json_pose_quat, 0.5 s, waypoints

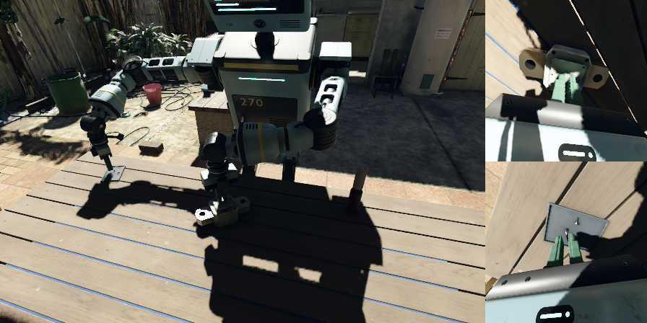R 348 -651 34, 0 0 -100, 62 78 0, 11. L 479 -62 82, -2 0 -100, -62 78 1, 7. Base. Camera 1108 221 690, -79 -26 -55, -28 96 -4
{"right": {"position": [0.348, -0.651, 0.034], "rotation": [0.001, -0.330, -0.944, 0.001], "gripper": 0.011}, "left": {"position": [0.479, -0.062, 0.082], "rotation": [0.009, 0.331, -0.944, -0.004], "gripper": 0.007}, "base": [0.000, 0.000, 0.000]}

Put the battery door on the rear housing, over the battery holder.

{"left": {"position": [0.480, -0.063, 0.077], "rotation": [0.009, 0.332, -0.943, -0.004], "gripper": 0.000}}
